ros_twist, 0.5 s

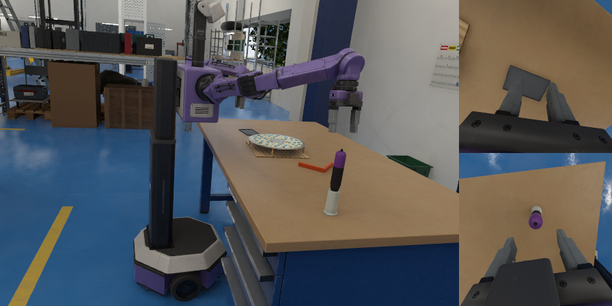R 381 -767 298, 0 -15 -99, -100 0 0, 70. L 401 332 173, 0 0 -100, -26 96 0, 40. Base. Camera -311 -1701 523, 30 91 -29, 95 -29 8

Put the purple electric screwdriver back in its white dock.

finished: true
